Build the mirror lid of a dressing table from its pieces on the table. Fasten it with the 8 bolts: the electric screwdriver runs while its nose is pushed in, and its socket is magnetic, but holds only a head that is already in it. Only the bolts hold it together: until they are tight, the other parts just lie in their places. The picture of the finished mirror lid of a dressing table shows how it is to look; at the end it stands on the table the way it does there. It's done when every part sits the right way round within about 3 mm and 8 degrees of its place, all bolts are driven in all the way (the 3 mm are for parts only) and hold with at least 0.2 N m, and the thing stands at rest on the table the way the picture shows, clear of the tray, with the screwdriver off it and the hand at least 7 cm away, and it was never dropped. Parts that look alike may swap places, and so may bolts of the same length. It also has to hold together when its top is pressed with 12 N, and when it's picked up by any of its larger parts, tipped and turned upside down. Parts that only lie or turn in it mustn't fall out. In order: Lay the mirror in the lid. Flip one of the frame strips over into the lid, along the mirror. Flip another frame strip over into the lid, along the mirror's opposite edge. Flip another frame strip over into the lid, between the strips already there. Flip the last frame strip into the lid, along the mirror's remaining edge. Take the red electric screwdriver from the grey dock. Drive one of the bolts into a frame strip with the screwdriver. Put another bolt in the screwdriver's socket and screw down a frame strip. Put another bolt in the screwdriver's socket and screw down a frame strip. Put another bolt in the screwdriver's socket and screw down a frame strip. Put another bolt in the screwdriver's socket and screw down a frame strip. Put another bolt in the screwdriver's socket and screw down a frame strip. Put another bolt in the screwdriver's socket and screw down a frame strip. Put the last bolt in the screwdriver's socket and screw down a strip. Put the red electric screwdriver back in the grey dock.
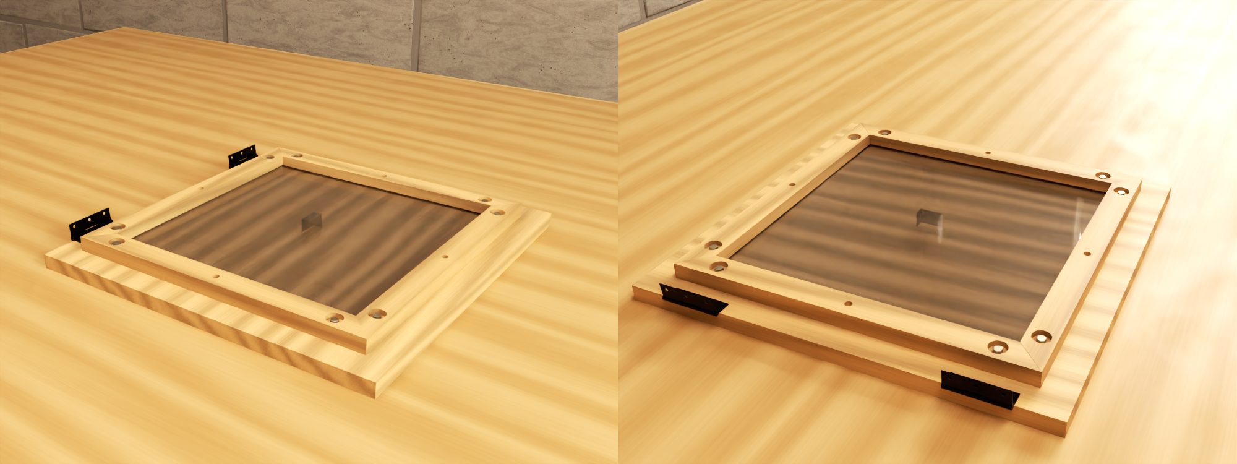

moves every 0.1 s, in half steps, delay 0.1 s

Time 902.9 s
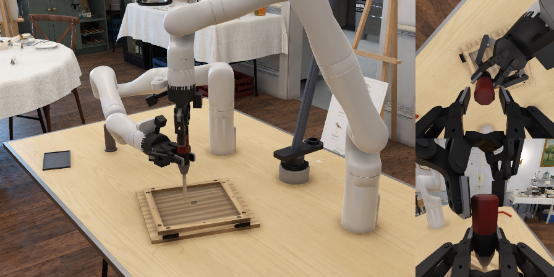C522 R484658601567503426426499433032e406641733 L481643603499600501511499599052e557542591

R488500514 L524462470
R475500529e501480535 L546502443501500498500
R458498550502504501500 L556534428
R449494568503506502500 L557544426
R445490582507510504500 L561552424
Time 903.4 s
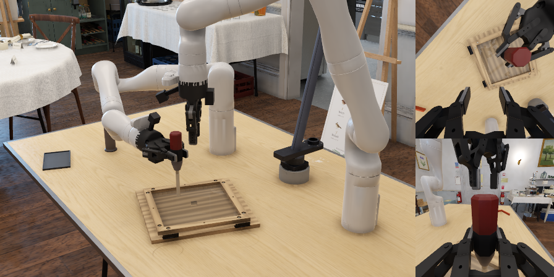C522 R476658612565504424424499435032e407636747 L492642589499600502511498599052e568537587

R449486588509514505500 L561550424
R449482591507516504500 L560550426
R448482593507516504500 L562554425
R447482594507516504500 L562554425
R448482593505516503500e567440606 L560552428
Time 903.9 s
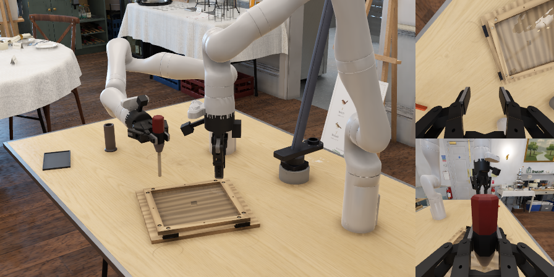C522 R463654634554511416416500446032e415624772 L507655570499600502511498599052e575536583

R447484592503516502500 L559552427
R444486592503518502500 L558554425
R446486593503518502500 L556552428
R448484593503518504500 L550546434
R448484593501518503500 L539534451
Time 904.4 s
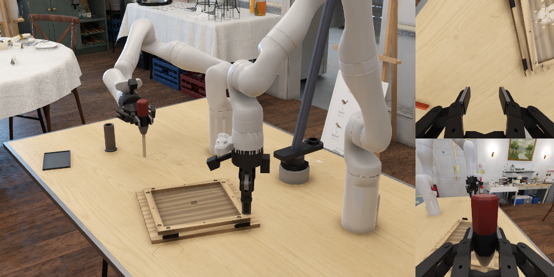C522 R449650659538515409408500461032e436611800 L523670551499600502511498599052e577536576

R447486592500518500500 L526524469
R447484592500518500500 L511512485
R444482592499518502500e580478545
R446480593497518501500 L500498500
R446482593496518500500 L500498500
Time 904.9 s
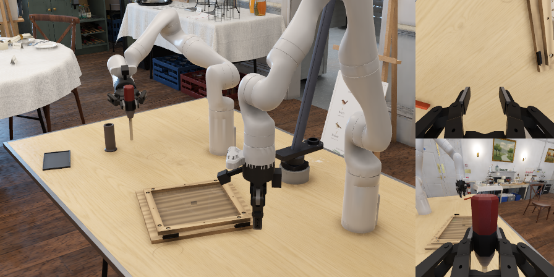C522 R435646685522516404402499478032e461604817 L527674545499600502511498599052e576537572

R446484593496518500500
R444484592496518500500
R444482592494516499500
R444482592491516500500
R444480597491518500500
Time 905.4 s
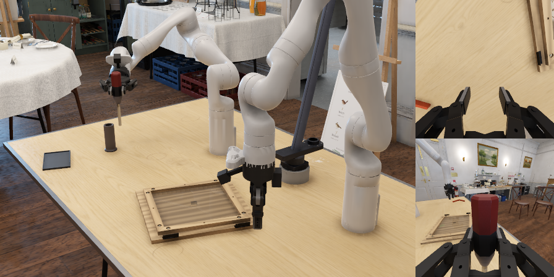C522 R421641710506512401400499494032e478604825 L527674545499600502511498599052e577537573

R444480597491518500500
R445486591491516500500
R452496578491514500500
R467512550493510501500
R484524521496504500500
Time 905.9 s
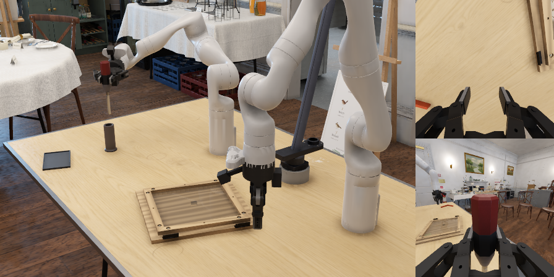C522 R407638734491504401400499509032e486610829 L527674545499600502511498599052e576537573

R494518503
R497506501
hold
hold
hold
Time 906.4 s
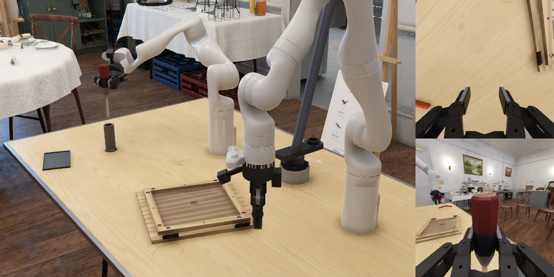C522 R406642735490503401400499510032e486614830 L527674545499600502511498599052e576537573

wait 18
R499508502
R499524502
R501542503
R502550501
R499556502
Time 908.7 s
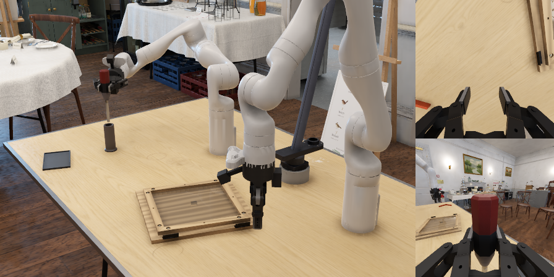C522 R406648735490503401400499510032e485617830 L527674545499600502511498599052e576537573

R500562500
R500568500
R498570499
R498560499
R500546500
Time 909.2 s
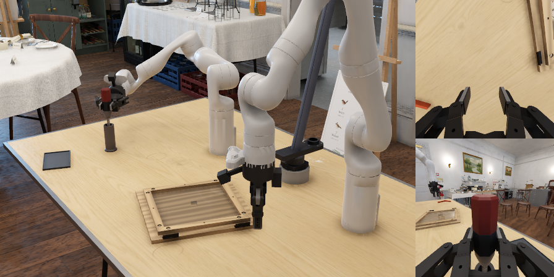C522 R406666735490503400400499510032e483630831 L527674545499600502511498599052e576537573

R502530501
R501520498
R500514500
R500512500
R502508501
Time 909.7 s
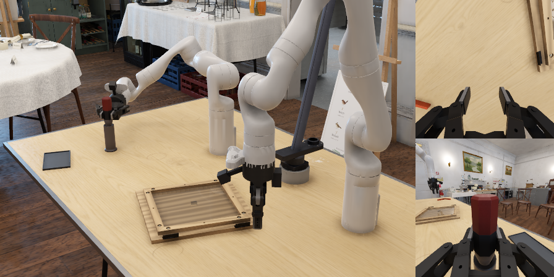C522 R406673735490503400400499510032e481635831 L527674545499600502511498599052e576537573

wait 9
R501504503501500498520
hold
hold
hold
hold
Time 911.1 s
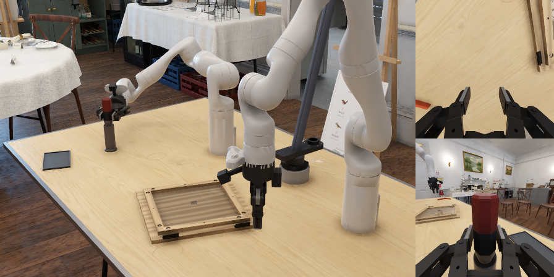C522 R406674735490503400400499510052e481636831 L527674545499600502511498599052e577537573

hold
R502500501
R502500513
R503500527
R502500545
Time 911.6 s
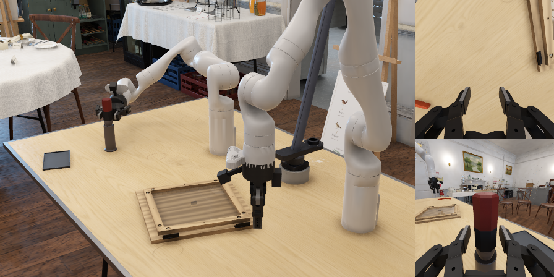C522 R407674737490503401400499510052e482636831 L527674545499600502511498599052e576537573

R504498555
R504498562
R505500560
R506502547
R506502531
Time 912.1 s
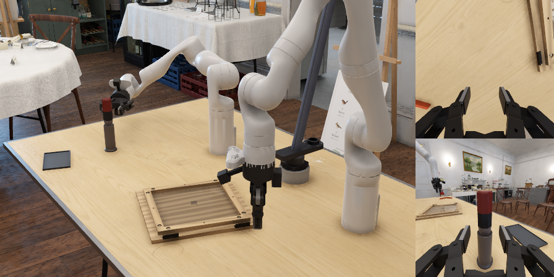C522 R408674752490503401401499510052e485636832 L527674545499600502511498599052e577537573

R503500515
hold
hold
hold
hold
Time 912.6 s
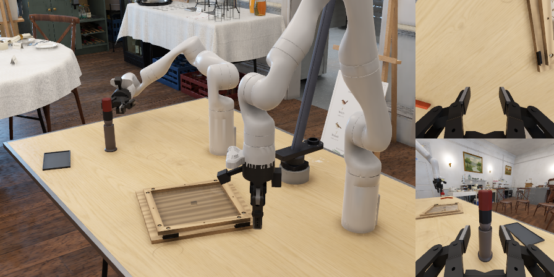C522 R409674755490503401400499510052e485636832 L527674545499600502511498599052e577537573

hold
hold
hold
hold
hold
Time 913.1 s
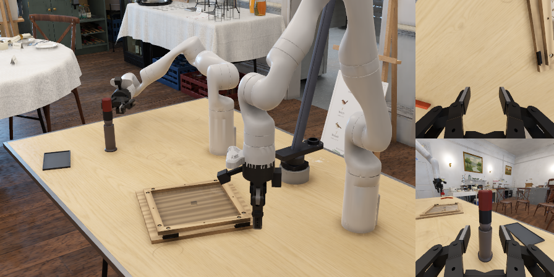C522 R408674755490503401400499510052e485636832 L527674545499600502511498599052e576537573

hold
hold
hold
hold
hold
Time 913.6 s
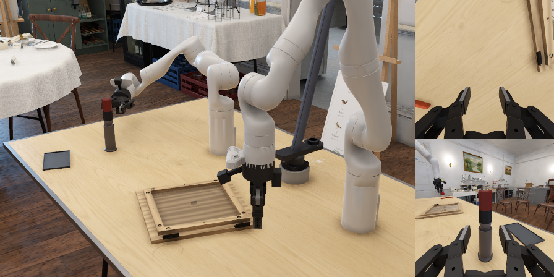C522 R408674755490503401400499510052e485636832 L527674545499600502511498599052e576537573

done
